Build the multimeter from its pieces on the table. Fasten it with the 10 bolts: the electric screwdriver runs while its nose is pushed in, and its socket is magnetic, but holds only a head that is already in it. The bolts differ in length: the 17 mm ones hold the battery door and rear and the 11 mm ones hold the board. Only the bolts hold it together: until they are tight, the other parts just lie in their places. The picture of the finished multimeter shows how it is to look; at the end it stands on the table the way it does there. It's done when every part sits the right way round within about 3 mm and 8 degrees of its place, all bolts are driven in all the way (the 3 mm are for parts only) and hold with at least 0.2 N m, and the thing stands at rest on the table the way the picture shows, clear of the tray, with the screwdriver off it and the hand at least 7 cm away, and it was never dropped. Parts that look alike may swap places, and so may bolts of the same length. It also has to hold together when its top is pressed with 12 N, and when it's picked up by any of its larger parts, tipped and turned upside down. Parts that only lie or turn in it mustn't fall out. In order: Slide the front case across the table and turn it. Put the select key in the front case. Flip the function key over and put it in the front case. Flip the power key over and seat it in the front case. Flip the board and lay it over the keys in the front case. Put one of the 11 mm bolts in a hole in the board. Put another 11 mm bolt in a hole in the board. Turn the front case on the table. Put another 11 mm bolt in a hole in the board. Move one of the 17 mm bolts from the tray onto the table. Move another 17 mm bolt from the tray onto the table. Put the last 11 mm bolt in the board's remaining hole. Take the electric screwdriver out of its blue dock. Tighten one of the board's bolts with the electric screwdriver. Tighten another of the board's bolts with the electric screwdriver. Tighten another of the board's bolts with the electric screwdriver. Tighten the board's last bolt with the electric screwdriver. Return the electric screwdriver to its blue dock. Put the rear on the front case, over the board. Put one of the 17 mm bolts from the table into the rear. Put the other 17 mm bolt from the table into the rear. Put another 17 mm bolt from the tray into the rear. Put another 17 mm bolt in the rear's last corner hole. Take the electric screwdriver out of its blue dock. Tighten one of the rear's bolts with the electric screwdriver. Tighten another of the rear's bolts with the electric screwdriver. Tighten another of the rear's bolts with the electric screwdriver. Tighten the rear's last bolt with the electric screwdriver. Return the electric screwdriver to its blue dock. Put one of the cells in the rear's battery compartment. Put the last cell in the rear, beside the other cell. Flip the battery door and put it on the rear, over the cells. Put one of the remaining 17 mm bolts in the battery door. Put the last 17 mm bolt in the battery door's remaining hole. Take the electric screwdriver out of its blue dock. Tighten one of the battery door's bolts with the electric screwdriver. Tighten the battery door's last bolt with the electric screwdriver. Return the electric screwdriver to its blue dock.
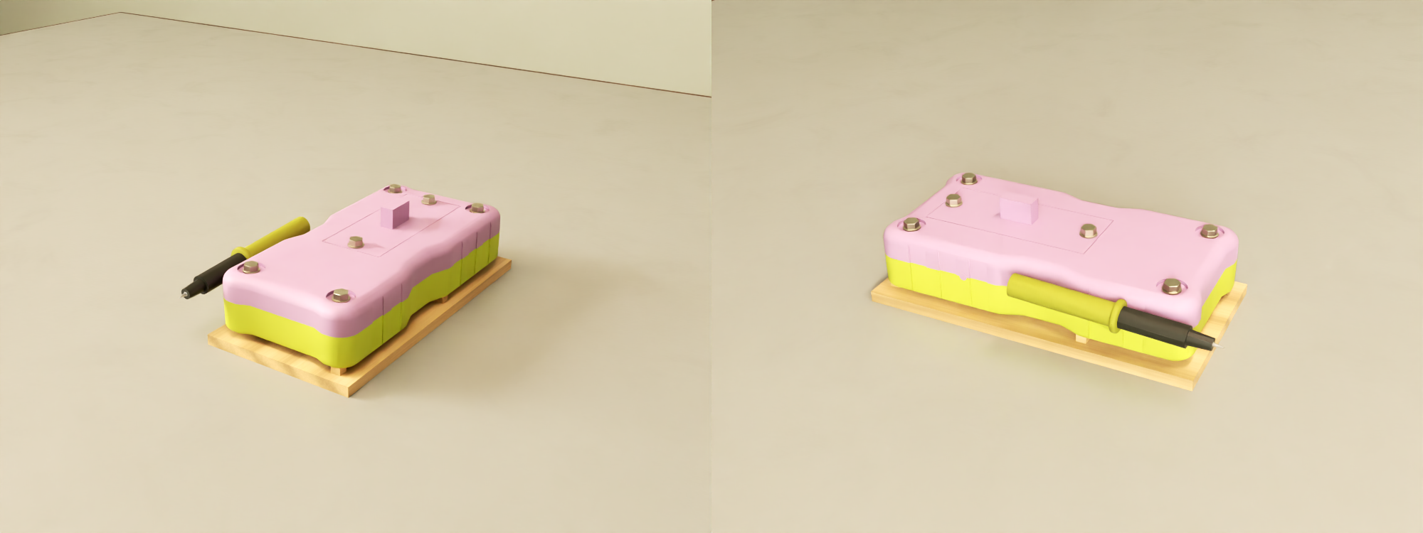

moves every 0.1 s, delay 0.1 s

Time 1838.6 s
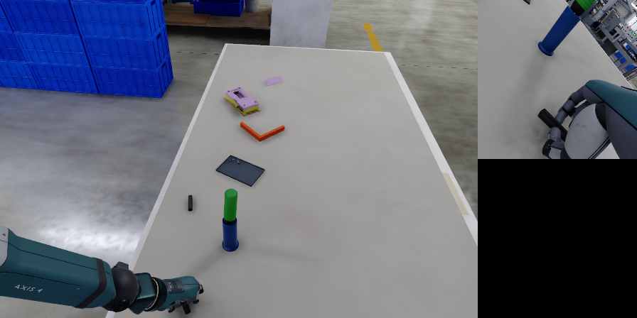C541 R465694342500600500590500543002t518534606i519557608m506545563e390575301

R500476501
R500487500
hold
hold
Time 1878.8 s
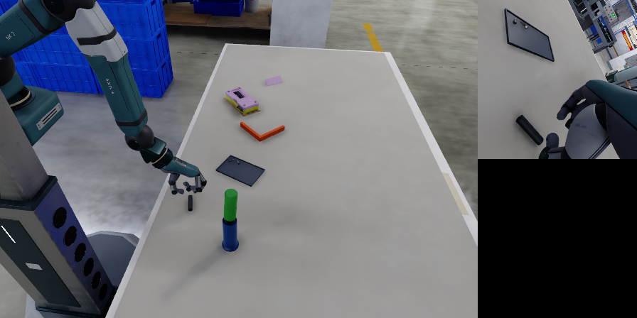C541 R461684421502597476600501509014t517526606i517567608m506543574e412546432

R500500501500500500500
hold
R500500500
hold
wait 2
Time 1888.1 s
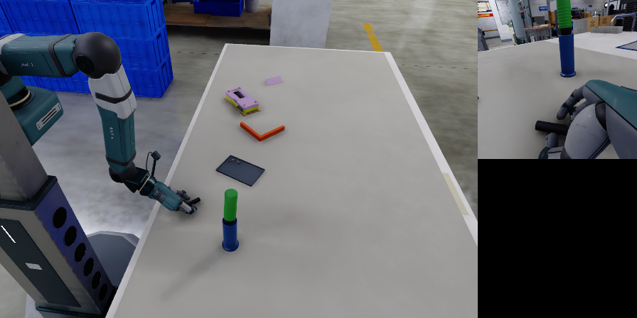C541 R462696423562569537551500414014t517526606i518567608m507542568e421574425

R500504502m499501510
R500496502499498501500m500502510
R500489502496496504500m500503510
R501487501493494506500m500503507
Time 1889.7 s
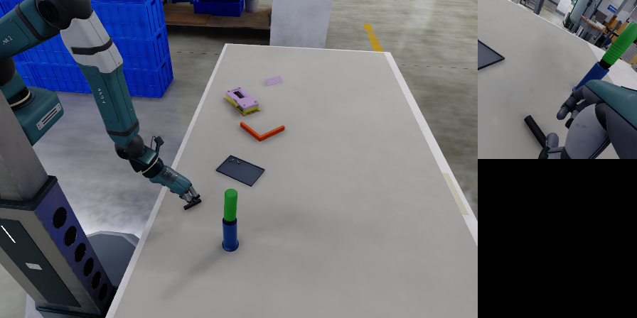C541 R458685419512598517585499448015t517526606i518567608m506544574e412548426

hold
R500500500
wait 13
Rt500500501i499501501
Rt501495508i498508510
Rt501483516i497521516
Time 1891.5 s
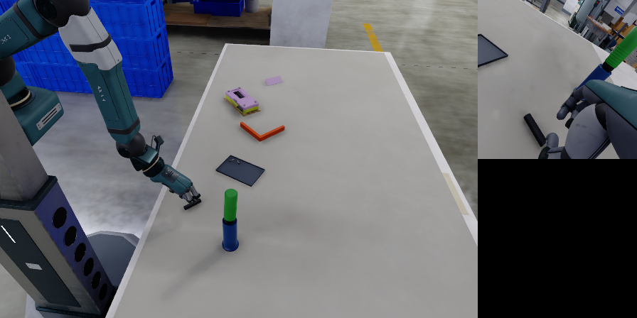C541 R458685419509598515587500450015t517526607i518568608m506544574e411547426

Rt499470516i499528514
Rt498470508i500527505
hold
Rt498491498i500507498
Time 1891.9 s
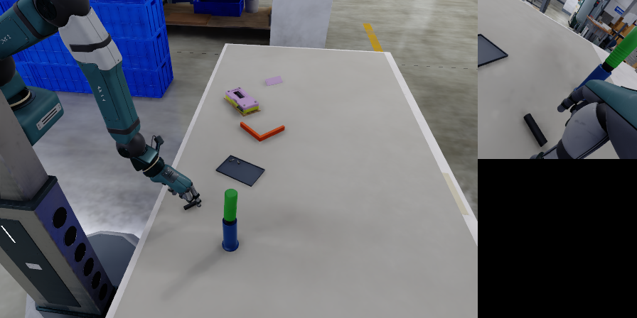C541 R458685419509598515587500450052t518502625i515595626m506544574e411547426

hold
Ri500501500
Rt500503501i500496502
R500499501498497500500t500500501i500499500
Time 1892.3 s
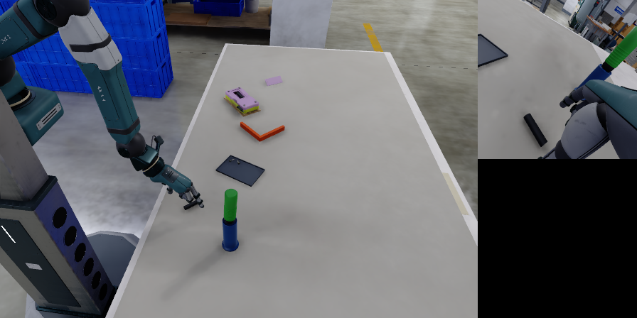C541 R458685419509598515587500450071t515489623i515606623m506544574e411547426

R501499502494493499500t500502501i500497501
R502499502491489499500t500499500i500501500
R501499503489486499500t500501500i500499500
R502498504488485499500
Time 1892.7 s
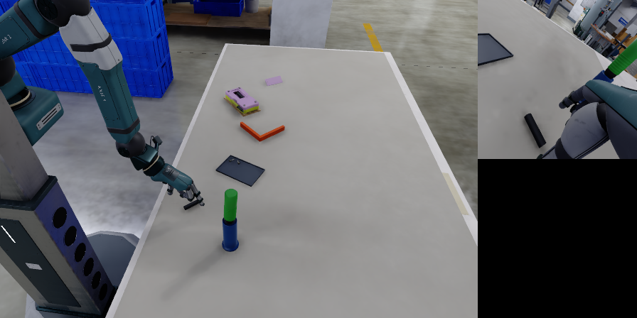C541 R458684419509599509591496458069t515490624i515603624m506544574e412547427

R501498504488485499500t500502501i500498501
R501498504488485499500
R501498504487485499500t500502501
R501498503487485499500t500504501i500498501m500500499
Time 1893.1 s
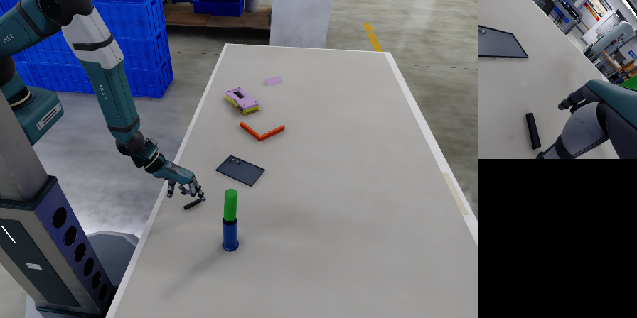C541 R459683419510599493597489480066t515491624i515601625m506544574e412547429

R502499503487486499500t500501500i500499500m500500499
R502499504487486498500t500501500i500497500
R501499504487486498500t500507501i500493501m500500498
R500499504486486499500t500515503i500488502m500500497
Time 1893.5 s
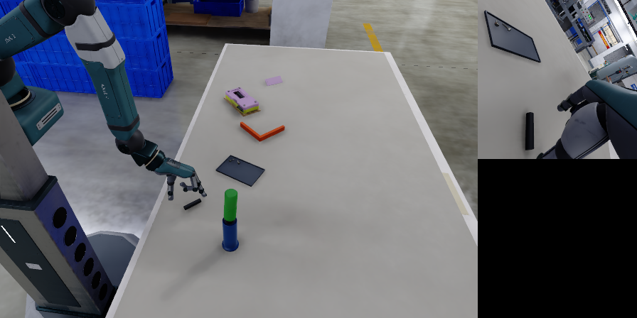C541 R460683420514596477599486503061t515494625i515596627m506544574e413547430

R500499503486486499500t501523503i501481501m500500497
R501499504486487498500t501519501i501485500m500500497
R501499504486487498500t501522499i501483498m500500497
R501499503486487499500t499496497i498511497m500500504
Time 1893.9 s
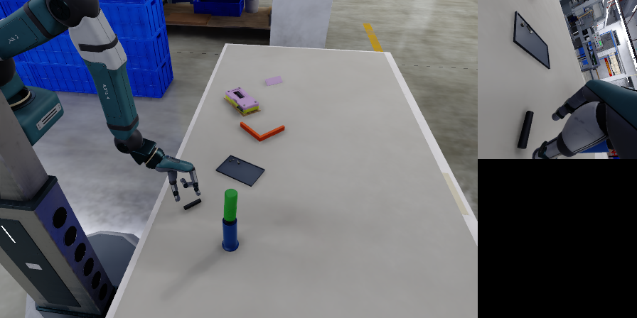C541 R461682421522589461596487525028t516515628i516572629m506544570e414549432

R501499503485488499500t499484497i498521497
R501500503485488498500t499483498i499516497m500500502
R500500503485488498500t500488499i500511498m500500502
R500500503486489498500t500501499i500500499m500500501
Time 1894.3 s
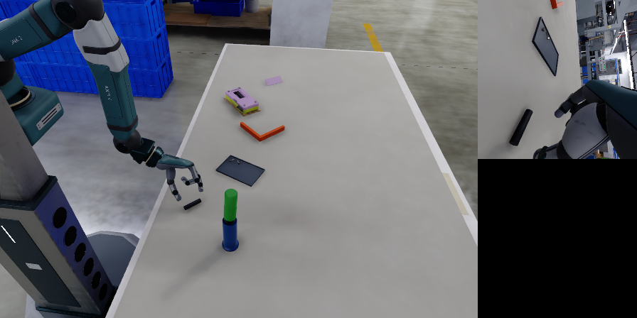C541 R461681422531581450590492543037t515511625i515582627m506544573e415551434

R500499502488491498500t500493500i500509500
R500500501492494499500i500508500
R500500501
hold
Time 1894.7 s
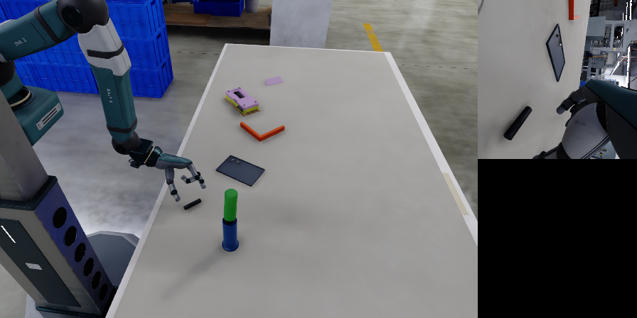C541 R462681422541569440582500557052t515501625i515592626m506544574e417553435

hold
hold
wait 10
R500502500
R501511500
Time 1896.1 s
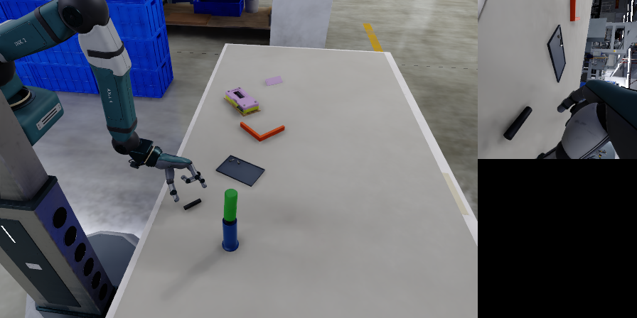C541 R462681422541569440582500557055t515499625i515594625m506544574e417553435

R501521500
R502525500
R501523501
R500520501
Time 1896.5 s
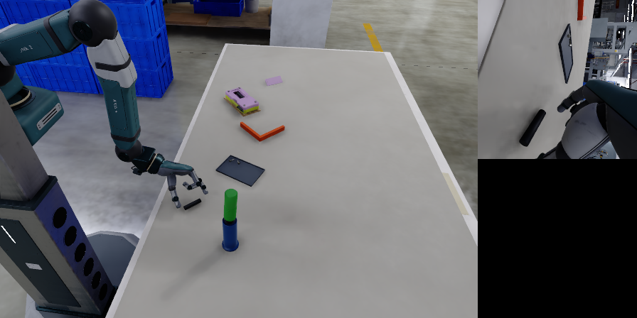C541 R462689422541569440582500557055t515499625i515594625m506544574e420560435

R500515501
R500509500
hold
hold
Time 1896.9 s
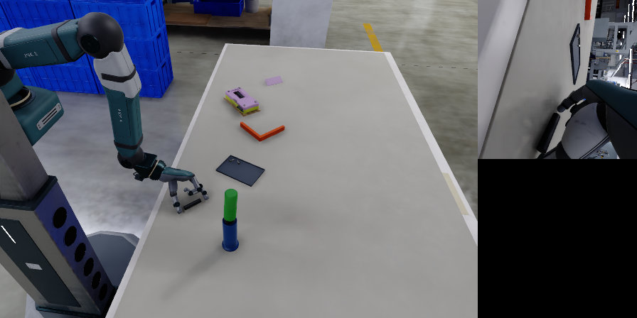C541 R462694422541569440582500557055t515499625i515594625m506544574e422567434

Rt500504500i500495500
Rt500510500i500488500
Rt500510500i500489500
Rt500510500i500489500
Rt500509500i500489500
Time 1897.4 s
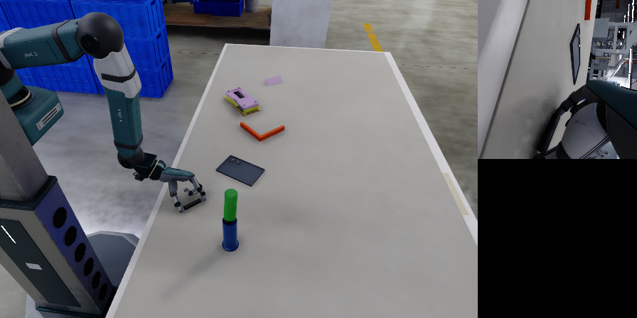C541 R462694422541569440582500557044t515505625i515586626m506544574e422567434

Rt500504500
Rt501501500i501498500
Rt501506499i501495499m500500497
hold
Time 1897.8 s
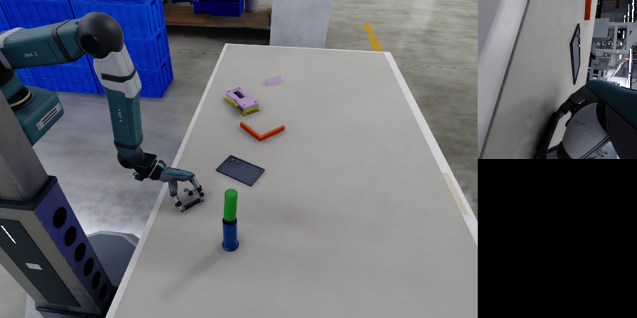C541 R462694422541569440582500557037t515509625i515579626m506544574e422567434

Rt501509499i501492499m500500497
Ri501491499m500500497
Rt500509500m500500497
Rm500500497
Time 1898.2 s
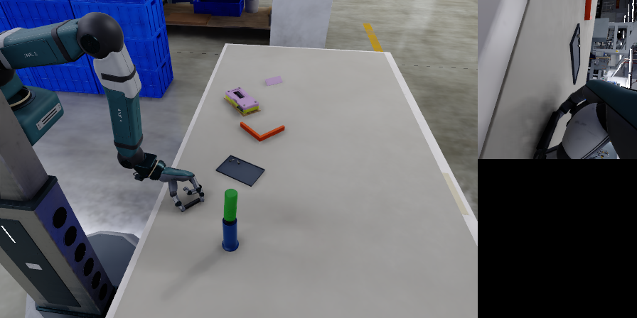C541 R462694422541569440582500557036t515510624i515578625m506544570e422567434

Rm500500497
Rm500500497
Rm500500497
Rm500500497
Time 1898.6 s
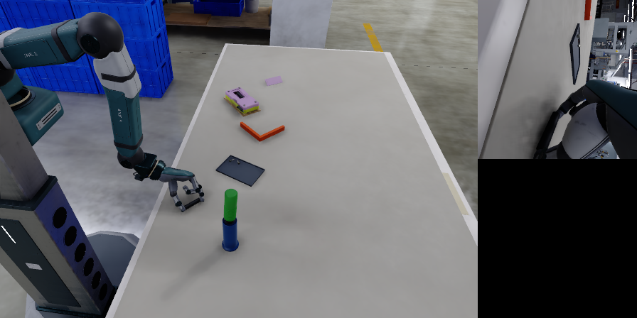C541 R462694422541569440582500557036t515510624i515578625m506544567e422567434

Rm500501498
hold
Rm500501499
R500500500501500501500
R500500500503502502500
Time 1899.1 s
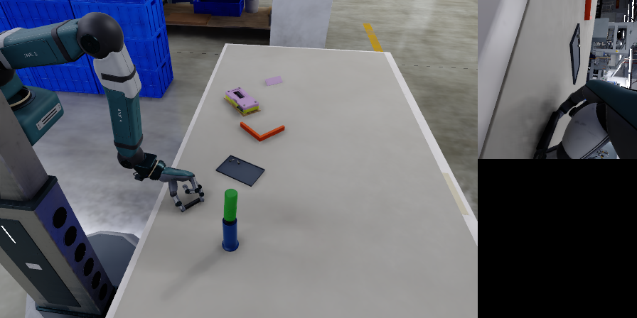C541 R462694422541569440582500557036t515510624i515578625m506545563e422567434

R501499500506504504500
R501499499508506505500
R501499499509507505500t501509499
R502499499509507505500
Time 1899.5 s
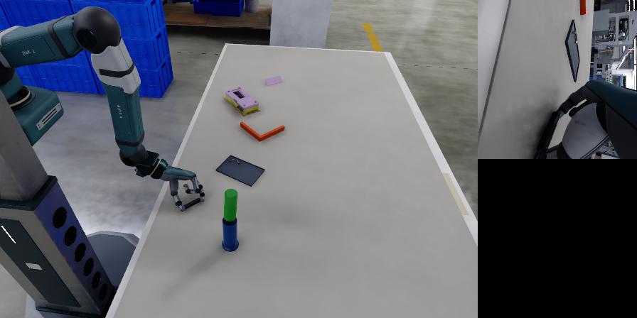C541 R462694422535575444585500553036t514511624i515578625m506545563e421564434

R502499499509507506500
R502499498509508505500t502508500
R502499498509508505500
R502500498509508504500
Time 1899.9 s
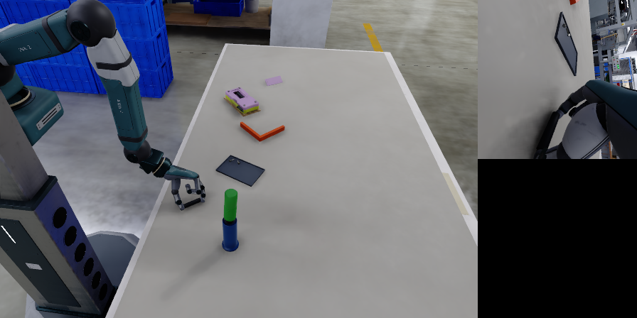C541 R463694422523585452591499542036t514510624i515578625m506545563e419560434

R501500498508508504500t501509500
R501500498508509503500
R501500498509509503500
R501500498508509503500
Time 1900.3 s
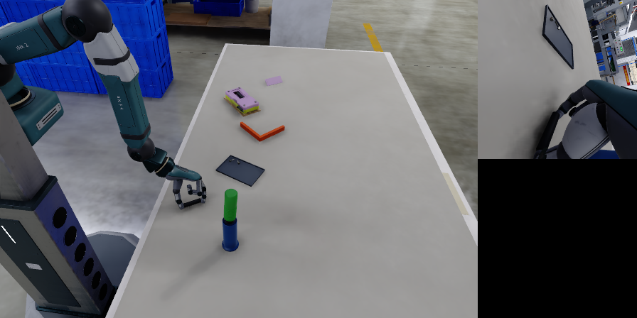C541 R463694422513591461595499531036t514510624i515578625m506545563e418557433

R501500498508509503500t502509499
R501500497508510502500
R501501497508510502500
R501501497508510501500
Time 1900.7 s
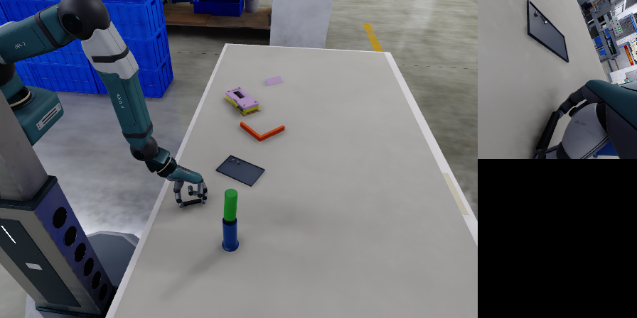C541 R463694422505595471598500517036t515510624i516578625m506545563e417556432

R501501498508510501500
R501501497508510501500
R500501497507510501500t501509500
R500501497507510500500
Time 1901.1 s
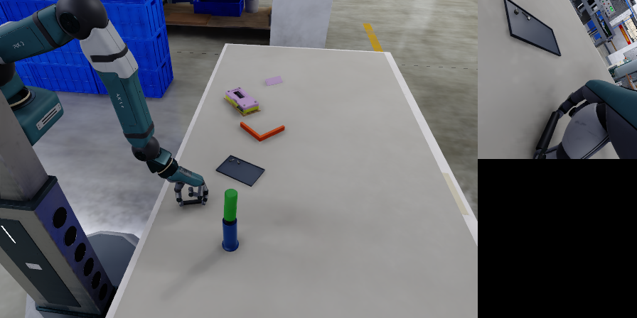C541 R463694422501598481600500503036t515510624i516578625m506545563e417555431

R500500497507510500500
R500500497507510500500
R500501497507511500500
R499501498507511499500
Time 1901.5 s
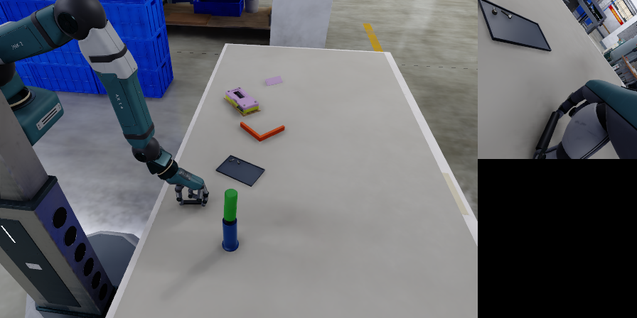C541 R463694422499600492599500489036t515510624i516578625m506545563e416555430

R499501498507511499500
R499501498507510499500i500492499
R499500498507510499500
R499500498507510498500
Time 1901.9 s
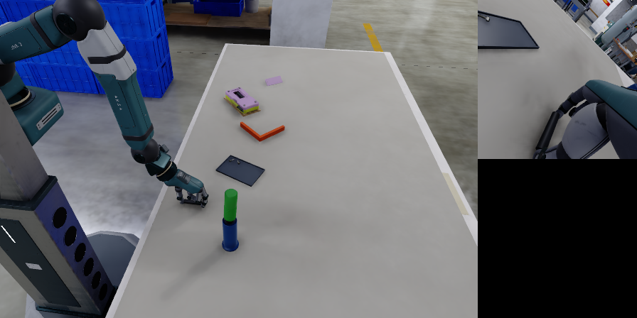C541 R463694422500600502596500474036t515510624i516578625m506545563e416555429

R499501498507510498500
R499501498507510497500
R499500498506510497500
R500500498507510497500
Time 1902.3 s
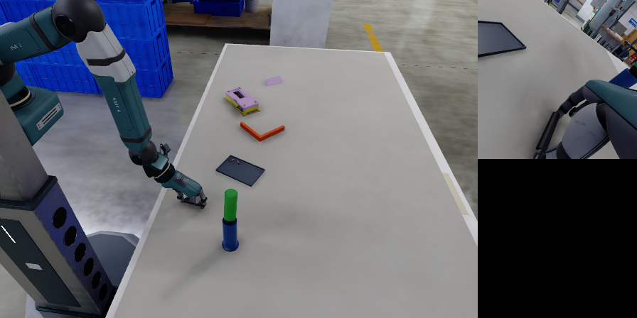C541 R463694421504599510592500461036t515510624i515578625m506545563e416555428

R500501499507510497500
R499501499506510496500
R498501498506510496500
R498501498507510496500
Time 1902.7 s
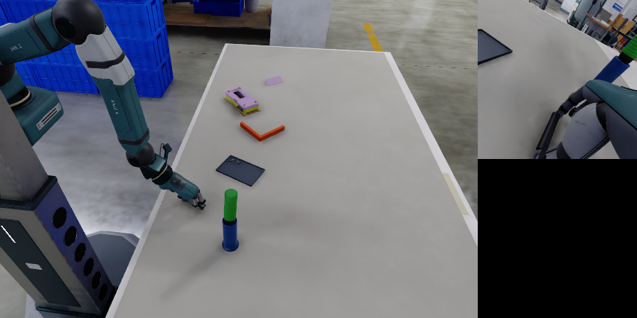C541 R463694421511598519586500448036t515510624i515578625m506545563e416556427

R499501499506510495500
R499501499506510494500
R498501499506509494500
R498502499506509494500
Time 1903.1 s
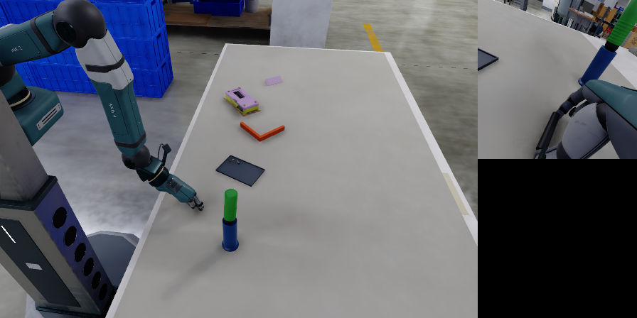C541 R463694421522594526576500435036t515510624i515578625m506545563e417557426

R498502499506509494500
R499502499506509493500t501509500
R499502499506509493500
R499502499506508493500
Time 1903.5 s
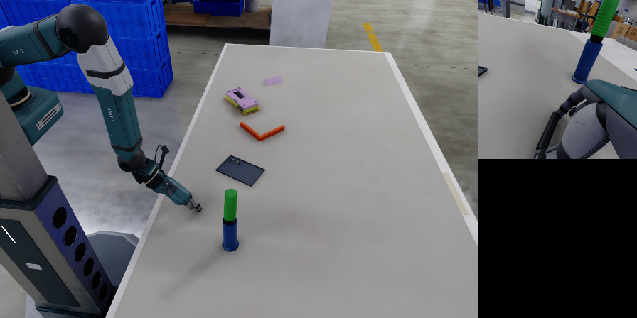C541 R462694421532590531569500427036t515510624i515578625m506545563e418560425

R498502499506508492500
R498502499506508491500t500509499
R498502499506508491500
R498502499505507491500
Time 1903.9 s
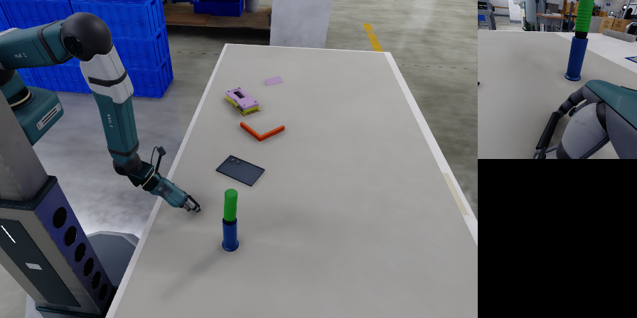C541 R462694421545582534560500420036t515510625i515578625m506545563e419564425

R498503499505507491500
R498502499505506491500
R499502499505506492500
R499502499504504494500
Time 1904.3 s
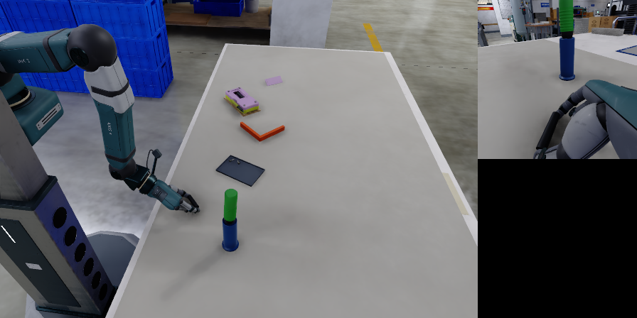C541 R462694421560572536551500414036t515510624i515578625m506545563e420570424

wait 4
Rt499506500i500494500
Rt500502500i500498500
Rt500499500i500501500
Rt500497500i500504500
Rt500495500i500507500m500500501
